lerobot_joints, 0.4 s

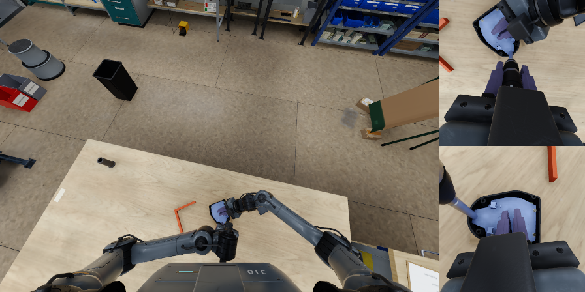R joints 1 28 -54 83 -50 -12 -34, 168 -8 52, -23 69 -69, 81 53 25, 9. L joints 0 20 -79 117 -22 -95 82, 106 -31 182, 11 -4 -99, -33 -94 0, 31. Torso joints 622. Base. Head 0 69. Camera 216 0 969, 36 0 -93, 0 -100 0
{"right_j1.pos": 1.4, "right_j2.pos": 27.9, "right_j3.pos": -53.9, "right_j4.pos": 83.3, "right_j5.pos": -49.8, "right_j6.pos": -11.9, "right_j7.pos": -33.6, "right_grip.pos": 10, "left_j1.pos": 0.2, "left_j2.pos": 19.9, "left_j3.pos": -79.0, "left_j4.pos": 117.0, "left_j5.pos": -21.5, "left_j6.pos": -94.8, "left_j7.pos": 82.0, "left_grip.pos": 33, "t1.pos": 622.1, "forward.pos": 0.0, "left.pos": 0.0, "turn_left.pos": 0.0, "pan.pos": 0.0, "tilt.pos": 68.8}

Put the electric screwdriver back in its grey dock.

{"right_j1.pos": 1.3, "right_j2.pos": 27.7, "right_j3.pos": -54.1, "right_j4.pos": 82.7, "right_j5.pos": -49.1, "right_j6.pos": -12.1, "right_j7.pos": -34.1, "right_grip.pos": 10, "left_j1.pos": -0.5, "left_j2.pos": 19.8, "left_j3.pos": -78.2, "left_j4.pos": 118.4, "left_j5.pos": -21.4, "left_j6.pos": -96.0, "left_j7.pos": 81.2, "left_grip.pos": 0, "t1.pos": 622.1, "forward.pos": 0.1, "left.pos": 0.0, "turn_left.pos": 0.0, "pan.pos": 0.1, "tilt.pos": 68.8}
